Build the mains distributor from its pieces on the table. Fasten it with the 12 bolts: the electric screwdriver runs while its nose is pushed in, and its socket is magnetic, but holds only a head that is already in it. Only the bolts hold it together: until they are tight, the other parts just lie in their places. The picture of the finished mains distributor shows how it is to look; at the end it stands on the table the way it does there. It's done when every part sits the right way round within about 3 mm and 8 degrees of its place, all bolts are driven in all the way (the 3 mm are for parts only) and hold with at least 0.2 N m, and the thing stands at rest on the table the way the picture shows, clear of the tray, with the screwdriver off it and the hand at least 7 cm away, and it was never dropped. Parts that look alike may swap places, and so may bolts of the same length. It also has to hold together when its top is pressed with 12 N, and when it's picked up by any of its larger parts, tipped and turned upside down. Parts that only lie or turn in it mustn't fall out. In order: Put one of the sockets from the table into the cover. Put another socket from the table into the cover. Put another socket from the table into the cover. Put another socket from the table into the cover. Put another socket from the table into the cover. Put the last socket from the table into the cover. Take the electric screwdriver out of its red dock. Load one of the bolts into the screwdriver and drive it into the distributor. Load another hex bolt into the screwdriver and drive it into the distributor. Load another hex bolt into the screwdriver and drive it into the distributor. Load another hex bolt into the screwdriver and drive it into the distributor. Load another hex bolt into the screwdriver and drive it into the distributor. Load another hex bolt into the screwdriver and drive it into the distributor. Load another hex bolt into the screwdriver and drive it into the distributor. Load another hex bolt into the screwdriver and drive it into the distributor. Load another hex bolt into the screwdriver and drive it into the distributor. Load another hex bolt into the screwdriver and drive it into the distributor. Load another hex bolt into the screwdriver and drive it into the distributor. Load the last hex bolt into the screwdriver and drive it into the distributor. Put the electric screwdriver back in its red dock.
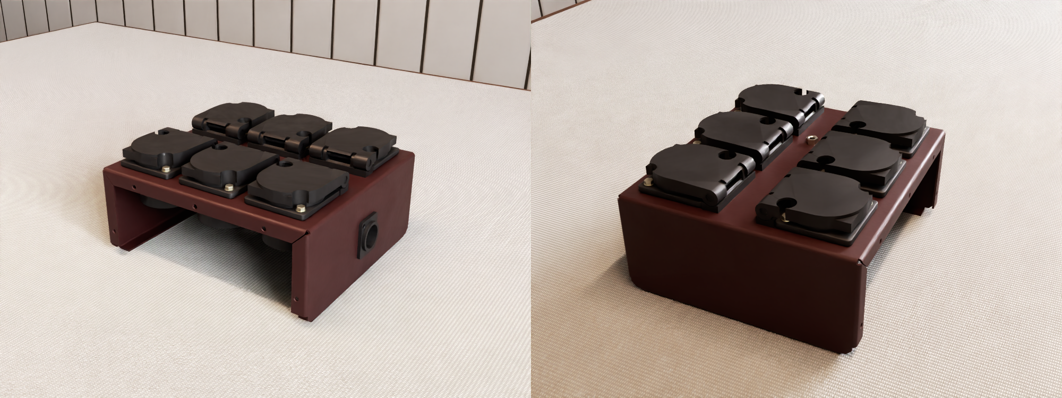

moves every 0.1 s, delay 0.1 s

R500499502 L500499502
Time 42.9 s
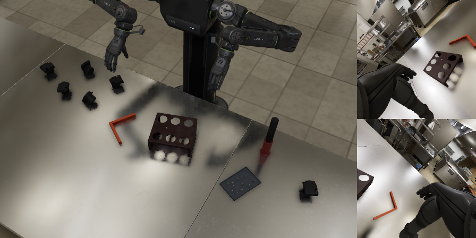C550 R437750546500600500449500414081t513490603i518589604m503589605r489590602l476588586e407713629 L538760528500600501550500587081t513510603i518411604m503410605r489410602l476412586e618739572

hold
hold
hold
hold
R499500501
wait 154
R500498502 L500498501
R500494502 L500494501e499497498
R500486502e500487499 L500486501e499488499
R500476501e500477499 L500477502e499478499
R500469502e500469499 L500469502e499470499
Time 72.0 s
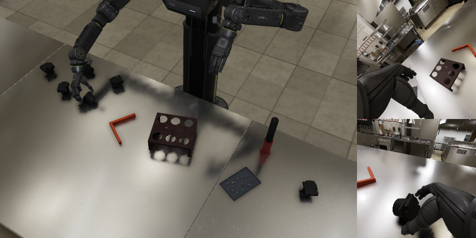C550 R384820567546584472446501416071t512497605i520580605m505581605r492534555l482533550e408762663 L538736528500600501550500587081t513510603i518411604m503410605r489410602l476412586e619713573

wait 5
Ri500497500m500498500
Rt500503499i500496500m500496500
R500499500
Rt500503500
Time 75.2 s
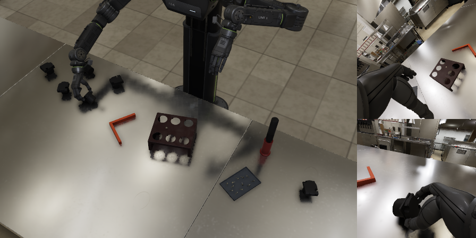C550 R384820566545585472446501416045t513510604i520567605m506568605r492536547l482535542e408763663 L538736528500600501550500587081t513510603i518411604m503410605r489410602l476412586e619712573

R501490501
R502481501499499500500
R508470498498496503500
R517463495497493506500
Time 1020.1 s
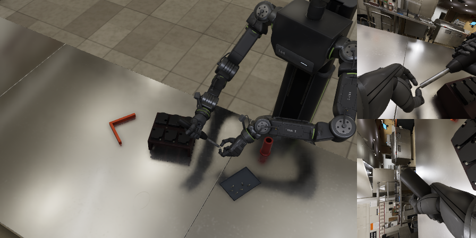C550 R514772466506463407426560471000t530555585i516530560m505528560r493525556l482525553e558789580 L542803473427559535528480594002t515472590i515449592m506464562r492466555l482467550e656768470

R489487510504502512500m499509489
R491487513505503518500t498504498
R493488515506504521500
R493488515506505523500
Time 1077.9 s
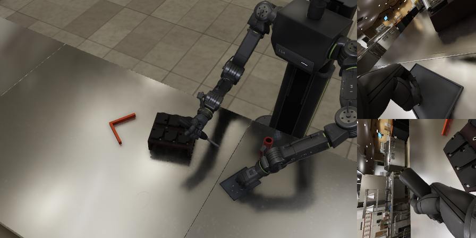C550 R512774465494476403424564488000t530555586i517530560m505528560r493525556l482525553e565790575 L567826445497600506597502523000t514467590i516456591m506464557r492465551l482466546e656750464

L506499505496525502500
L506499506496525502500
L506499505496525502500
L506499505496525502500
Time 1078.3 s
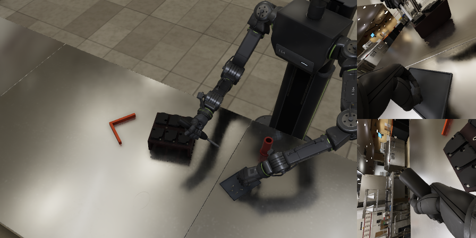C550 R512774465494476403424564488000t530555586i516530560m504528560r493525556l482525553e565790575 L568826447496600503600504495000t514467590i516457591m506464557r492465551l482466546e658755465

L506499505496525501500
L506499505496525501500
Rm500509489 L506499505495525502500e490504503
L506499505495524502500
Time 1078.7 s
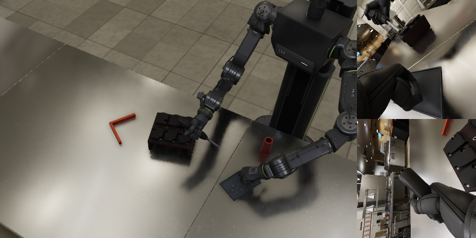C550 R512774465494476403424564488000t530555586i516530560m504528560r493525556l482525553e565790575 L570826448494600499594505466000t514467590i516457591m506464557r492465551l482466546e658759466

L506499505495524502500
L506499505496524501500
L506499505496525501500
L505499505496525501500
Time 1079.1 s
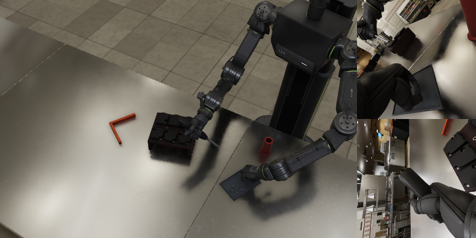C550 R512774465494476403424564488000t530555586i516530560m504528560r493525556l482525553e565791575 L572826449491600496581505441000t514467590i516457591m506464557r492465551l482466546e655759467

L506499505496525501500
L506499505496524501500
L506499504496522501500
L504500504497518501500
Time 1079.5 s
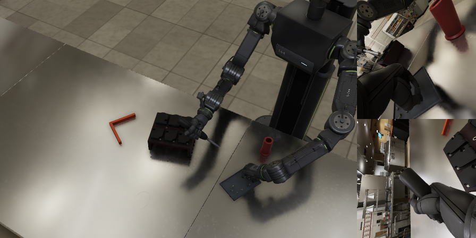C550 R512774465494476403424564488000t530555586i516530560m504528560r493525556l482525553e565791575 L574826450488599494561503420000t514467590i516457591m506464557r492465551l482466546e651760469

L503501503498514501500
L502505504
L502507503499504500500t501499500
L502507503
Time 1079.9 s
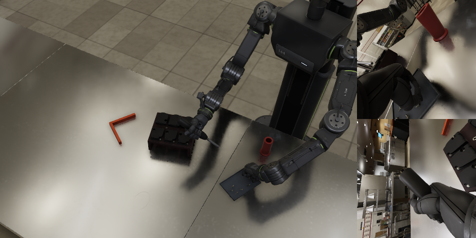C550 R512774465494476403424565488000t530555586i516530560m504528560r493525556l482525553e565791575 L574827450486599494545501411000t514467590i516457591m506464557r492465551l482466546e647760470

Lt500499500
Li500501500
Lt499500500i500499500
Lt500502500i500498500
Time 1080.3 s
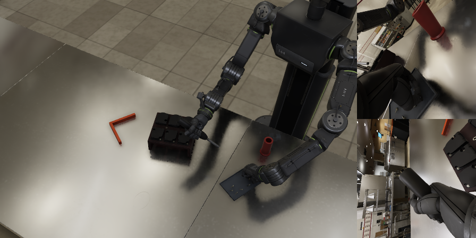C550 R512774465494476403424564488000t530555586i516530560m504528560r493525556l482525553e565791575 L575829451486599494544501410000t515467590i516457592m506464557r492465551l482466546e646761471

Lt500503500i500498500
Rm501509489 Lt500505500i499494500m500500501r500500501l500500501
Lt500503500m500500503r500501502l500501502
Li499496500m500500504r500501503l501501502
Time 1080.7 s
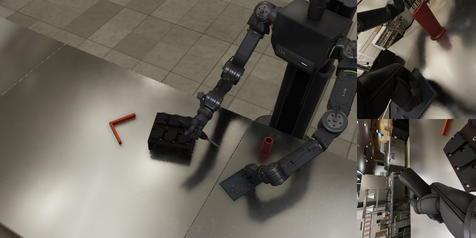C550 R512774465494476403424564488000t530555586i516530560m505528560r493525556l482525553e565791575 L575829451486599494544501410000t514470590i516453592m506464558r492465551l482466546e646761471

Rm500509489 Ll501501502
Li500499500r500500502l501501502
Lm499500501
Rr498512486 Lr500500501l500500501
Lm500500501
hold
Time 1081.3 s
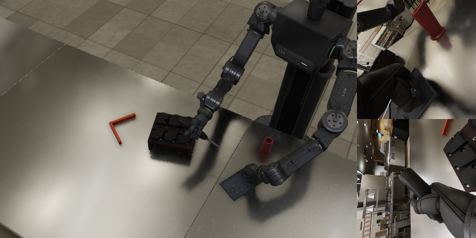C550 R512774465494476403424564488000t530555586i516530560m504528560r492525556l482525553e565791575 L575829451486599494544501410003t514472590i515449592m506464562r492466555l482467550e646761471

Rm499509489
hold
Rr499512487
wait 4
Rm500509489
Ri501508487
hold
hold
hold
L501495501500499500500
L501489501500498500500
L501487501501493499500
L501490502502488498500e510494493
L501495501503482497500
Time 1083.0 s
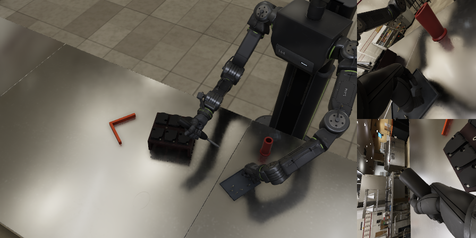C550 R512774465494476403424564488000t530555586i516530560m504528560r492525556l482525553e565791575 L575827450486599494546501411003t514472590i515449592m506464562r492466555l482467550e648760470

L501497502504479496500
L501497501504477496500
L501497501504477496500
Rr499512487 L501498501504477496500
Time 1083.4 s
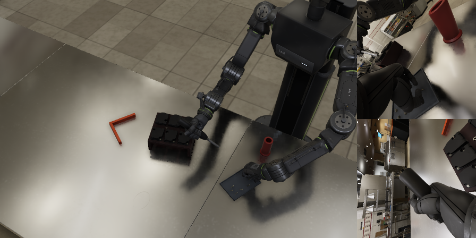C550 R512774465494476403424564488000t530555586i516530560m504528560r493525556l482525553e565791575 L575826450492600495565501424003t514472590i515449592m506464562r492466555l482467550e653759467

L501498501504477496500
L501498501504476496500
Ri502507486m501509489 L501497501504476496500e509493495
L501497501504476496500
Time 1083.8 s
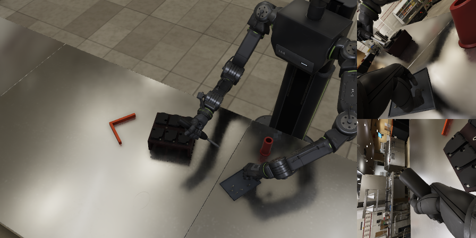C550 R512774465494476403424564488000t530555586i516530560m504528560r493525556l482525553e565791575 L575825450498600498583501444003t514472590i515449592m506464562r492466555l482467550e657758466

L501497501504477496500
L501498501504477496500
Rm500509489 L501498501504477496500
L501498502504476496500
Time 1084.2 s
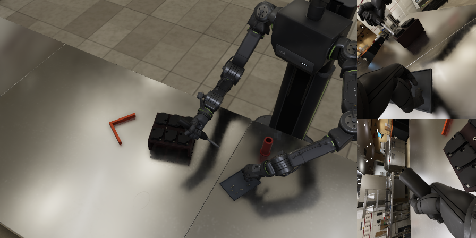C550 R512774465494476403424564488000t530555586i517530560m505528560r493525556l482525553e565791575 L576825451503600503595498469003t514472590i515449592m506464562r492466555l482467550e661755464

Ri501507486 L501498502504476496500
Rm499509489 L501497501504476496500e499487497
L501497501504477496500
L501497501504477496500
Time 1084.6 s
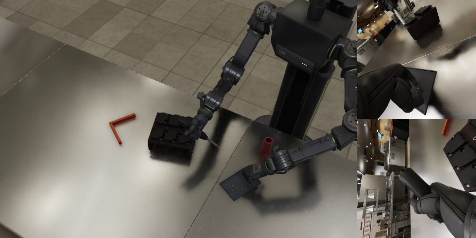C550 R512774465494476403424564488000t530555586i517530560m505528560r493525556l482525553e565791575 L576825451506599510600494496003t514472590i515449592m506464562r492466555l482467550e662752463

L501498501504477496500
L501498500504476496500
L501497501504476496500
L502498501503476496500
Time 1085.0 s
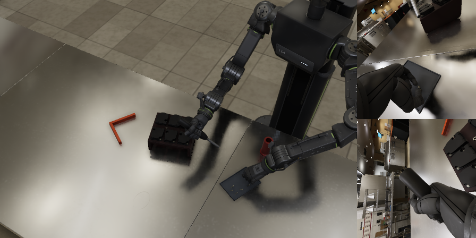C550 R512774465494476403424564488000t530555586i517530560m504528560r493525556l482525553e565790575 L576824451508598516597489522003t514472590i515449592m506464562r492466555l482467550e662748462

L502498502503476496500e494489499
L502498501502476497500
L501498501501476497500
L501498501500476498500
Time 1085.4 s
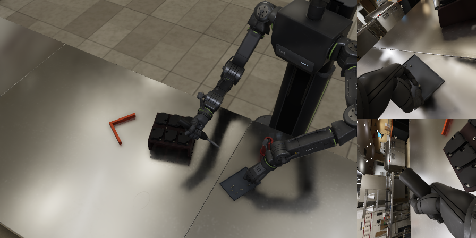C550 R512774465494476403424564488000t530555586i517530560m504528560r493525556l482525553e565791575 L577824451507597522587483547003t514472590i515449592m506464562r492466555l482467550e661744462

L502499501500475498500
L502500502499475499500
L502500502499475499500
L502500502498476500500i500501500
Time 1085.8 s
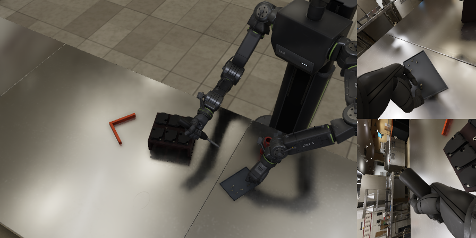C550 R512774465494475403424564488000t530555586i517530560m504528560r493525556l482525553e565791575 L577824451503597524570481569003t514472590i515449592m506464562r492466555l482467550e660743462

Rm500509489 L502500502497476500500
L502500502496476500500e491503503
Re497497500 L502501503496476500500
Rl500510484 L501501503495476501500
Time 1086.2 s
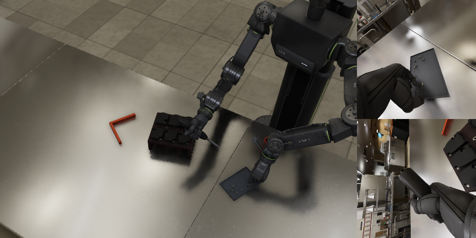C550 R512774465494476403424564488000t530555586i517530560m505528560r493525556l482525553e565791575 L577824451497598521548483586002t514472590i515450592m506464562r492466555l482467550e659744462

Rr498512487 L501502503494476501500
L501501502493477501500t500499499i500502499e485505505
L502501502493477501500t500498499i500503499m500500498r500500498l500500498
L502501502492478501500m500500497
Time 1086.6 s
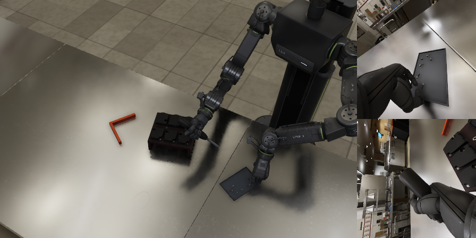C550 R512774465494476403424564488000t530555586i517530560m505528560r492525556l482525553e564790575 L577825451491599513522489597002t514471590i515450591m506464562r492466555l482467550e655746463

L502502503493479501500t500501501i500499501m500500501r500500501l500500501e482505507
L502502503494483501500t500500501e481501506
L501501503495487500500
Rr499512487 L501500502497492500500e487497504
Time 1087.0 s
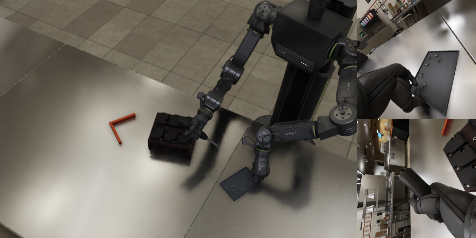C550 R512774465494476403424564488000t530555586i517530560m505528560r492525556l482525553e564790575 L578826451488599503498497600001t514471590i515451592m506464562r492466555l482467550e650747465

hold
hold
Rl499510485
Rm501509488
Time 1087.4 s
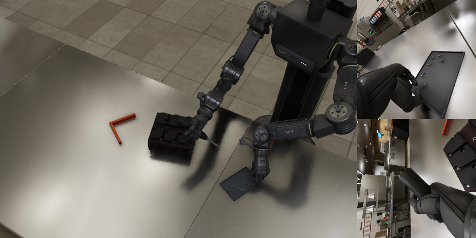C550 R512774465494476403424564488000t530555586i517530560m505528560r493525556l482525553e564790575 L578826451488599500491499600001t514470590i515450592m506464563r492466556l482467550e648746466

hold
hold
hold
Rm500509489
hold
hold
hold
Rm499509489
Rt498505496
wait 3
Rt498504498
L499500501500498500500
L497502500500496500500e489500504
L495503500500494500500
Rt498504498l499509484 L495504499499494500500e484499507
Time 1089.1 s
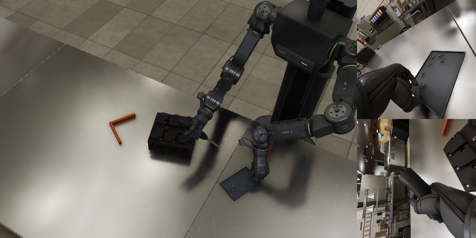C550 R512774465494476403424564488000t530555585i517530560m504528560r493525556l482525554e564790575 L577827451488599500488499599001t514470590i515450592m506464563r492466556l482467550e647746466

L496506500499495500500
L498507500
Rm500509488 L500507501500499500500
hold
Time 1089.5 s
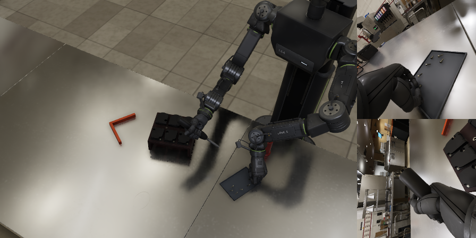C550 R512774465494476403424565488000t530555585i517530560m504528560r493525556l482525553e564790575 L576829451488599498483500599001t514470590i515450592m506464563r492466556l482467550e642747468

L500502501
L500501501
hold
hold
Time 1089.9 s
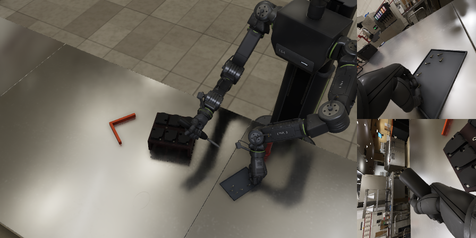C550 R512774465494475403424564488000t530555585i517530560m504528560r493525556l482525553e564790575 L576830451488599498483499599000t514470590i515450592m506464563r492466556l482467550e642747468

hold
hold
Rt498503498l499510484 Lt500501501
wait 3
Lt501501501i499500501
Rt499504498m501509489
L500501501t501499501i500502501
Lt500496500i500505500
Rl500510484 L500501501i501505500
Lt500496500i501505500
Rm500509489 Lt500502500i500500501
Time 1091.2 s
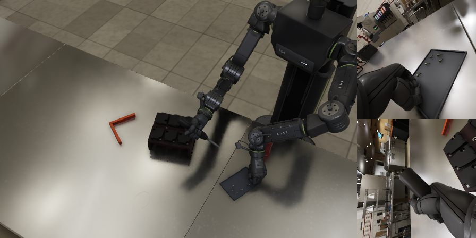C550 R512774465494475403424564488000t530555585i517530560m505528560r493525556l482525553e564790575 L575830451488599498483499599000t515467590i516455591m506464563r492466556l482467550e642748469

Rt498505498 Lt500499499i500502499m500500499r500500499l500500499
Rm499509489 Lt500498498i500503498m500500498r500500497l500500498
Lm500500497l501500498
Rt498505497 Lt501496499m500500497l501500498
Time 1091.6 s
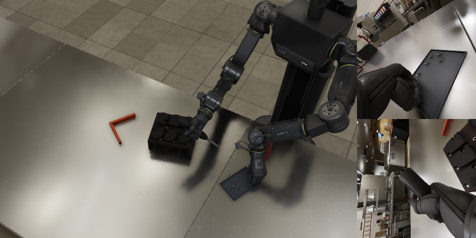C550 R512774465494476403424565488000t530555586i517530560m505528560r493525556l482525553e564790575 L575830451488599499483499599000t515467590i516456591m506464562r492466554l482467549e642748469

Ri501507485 Lt501495498i501504498m500500497r500500498l501500498
Lm500500497r500500498l500500498
Lt501495497i501505497r500500498l500500498
Rl499510484 Lt500497499i500503498m500500497r500500498
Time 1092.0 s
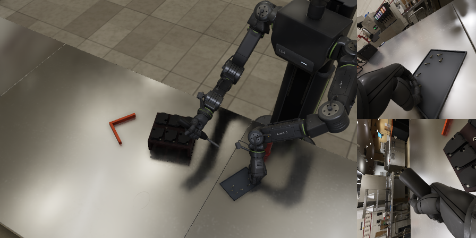C550 R512774465494475403424564488000t530555586i516530560m504528560r493525556l482525553e564790575 L575830451488599498483499599000t515467589i516456591m506464558r492466552l483467547e642748469

L501499501l500499499
L501498501m500499498r500499498l500499499
L501497501t500498500i500503499
Rt498505496 L501495501l500499499
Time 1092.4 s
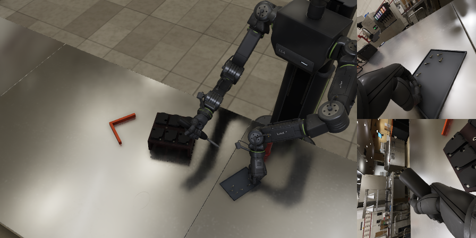C550 R512774465494476403424565488000t530555586i516530560m504528560r493525556l482525553e564790575 L575830451488599499483499599000t515467589i516456591m506463555r492466550l482466545e642747468

L501492501t500499500m500500501
L501492501r500500501
Li500502499l500500501
Lm500500501
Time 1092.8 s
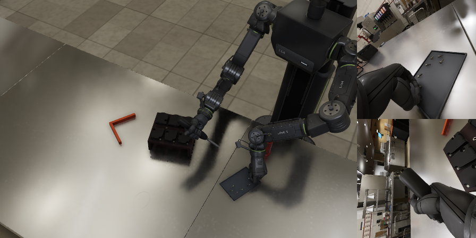C550 R512774465494476403424564488000t530555585i516530560m504528560r493525556l482525553e564790575 L575828451488599499483499599000t515467590i516456591m506463555r492465549l482466544e643746468

hold
Ri501507486
Rt498504498 Lm500500501r500500501
Rm500509488
hold
Rl499509483 Ll501501501
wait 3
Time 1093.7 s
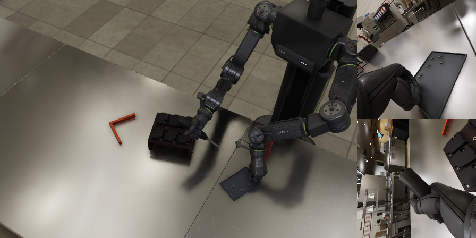C550 R512774465494476403424564488000t530555585i516530560m504528560r493525556l482525553e564790575 L575828451488599499483499599000t515467590i516456592m506463557r492465551l483467546e643746468

hold
hold
hold
Rl499510484
hold
hold
hold
Rm501509489
Rl500510484
hold
Rm500509489
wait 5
Rm499509489
hold
hold
hold
hold
Rm500509489
hold
Rl499510484
hold
hold
hold
hold
L500498501
L499492502500500501500
L498486503501501503500
L495485506502504508500
L492488510504506513500e513493493
Ri502507486 L490491513505508517500
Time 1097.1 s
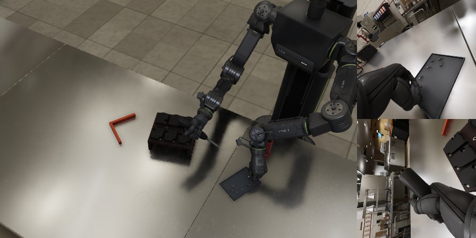C550 R512774465494475403424564488000t530555585i516530560m504528560r493525556l482525553e564790575 L575825451485599500485498599000t515467590i516456592m506463557r492465551l483467546e644745467

Rt499505497 L489493516506509518500
L488493516506510519500t501498499
L487494517507510520500
L487494517507510521500
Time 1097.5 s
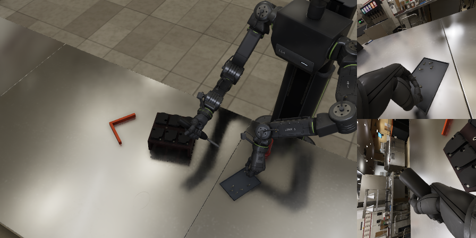C550 R512774465494476403424564488000t531555585i517530560m504528560r493525556l482525553e564790575 L570822456466594508495490599000t515467590i516456592m506463557r492465551l483467546e650744464

L487494517507510521500
L487495516507510520500
L486495516507510520500e515513499
Ri501507486 L486495516507509520500
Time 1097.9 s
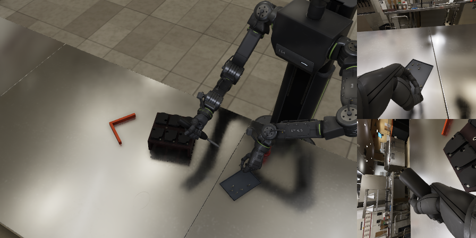C550 R512774465494476403424564488000t531555585i517530560m504528560r493525556l482525553e564790575 L565820462447583520510483598000t515467590i516456591m506463557r492465551l483467546e657747463

L486495517506509521500
L488496516506509519500e516528504
L490496514505508517500
L492496511504507513500e513527507
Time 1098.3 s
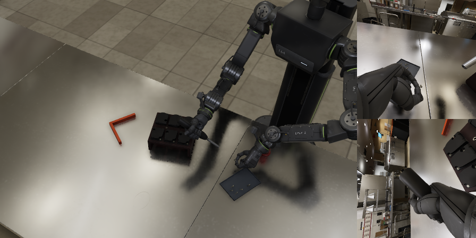C550 R512774465494476403424564488000t531555585i517530560m504528560r493525556l482525553e564790575 L559818467433567532524480595000t515467590i516456591m506463557r492465551l483467546e662753463

L494497508503505510500
Rm501509489
hold
hold
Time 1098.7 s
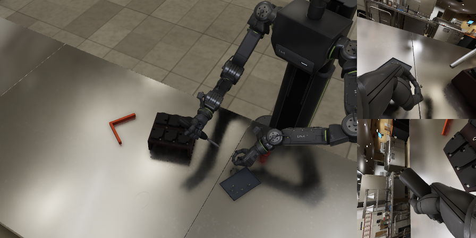C550 R512774465494476403424564488000t531555585i517530560m505528560r493525556l482525553e564790575 L557817470428557539533479592000t515467590i516456591m506463557r492465551l483467546e665760465

Rm500509489
hold
hold
Rt498505498
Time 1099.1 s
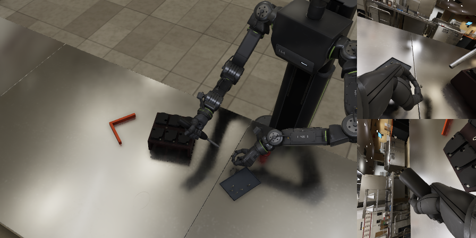C550 R512774465494476403424564488000t531555585i517530560m505528560r493525556l482525553e564790575 L557817470427556539533479592000t515467590i516456591m506463557r492465551l483467546e666761465

Lt500499500
Rm499509489
Li501502499
hold
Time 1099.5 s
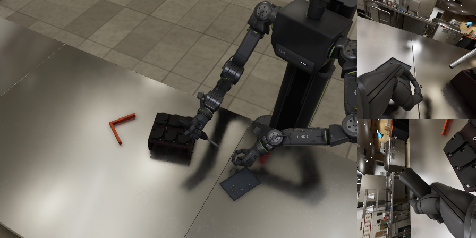C550 R512774465494476403424564488000t531555586i517530560m505528560r493525556l482525553e564790575 L557817470427556539533479592000t515467590i516456591m506463557r492465551l483467546e666761465

Rt497506496 Lt500498499
hold
Li500503498
hold
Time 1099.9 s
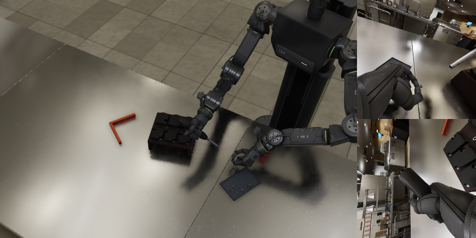C550 R512774465494476403424564488000t530555586i517530560m504528560r493525556l482525553e564790575 L557817470427556539533479592000t515467590i517456591m506463557r492465551l483467546e666761465

hold
Rm500509489
Rt498505497
Ri501508486
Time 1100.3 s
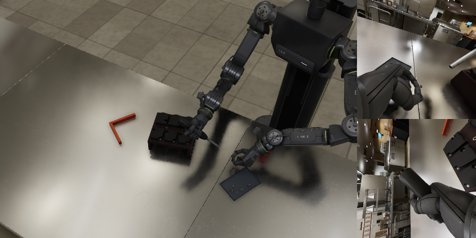C550 R512774465494476403424564488000t530555586i516530560m505528560r493525556l482525553e564790575 L557817470427556539533479592000t515467590i516456591m506463557r492465551l483467546e666761465

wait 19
Rm501509489
hold
Rl500510485
Rt499504497m500509489
hold
hold
hold
hold
L497496502500500501500
Rm499509489 L491490503501501502500
L484484504503501502500
Rl499510484 L478479505504502503500
L476478506
